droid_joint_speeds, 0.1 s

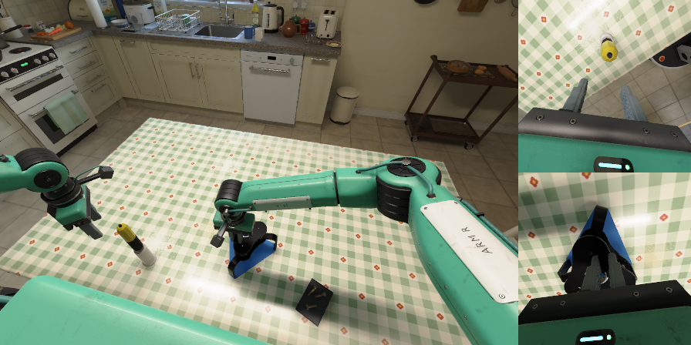R joints 78 -8 -110 83 -100 71 -88, 447 174 146, -1 0 -100, -5 100 0, 13. L joints 28 108 -55 128 88 -60 -21, 329 517 276, -1 0 -100, -73 -69 1, 52. Torso joints 770. Head 14 46. Camera 133 24 802, 67 17 -72, 24 -97 0

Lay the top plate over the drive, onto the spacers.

[-0.08, -0.02, -0.06, -0.09, -0.05, -0.06, -0.03, 1.00, 0.00, 0.00, 0.00, 0.00, 0.00, 0.00, 0.00, 0.52, 0.000, 0.00, 0.00]
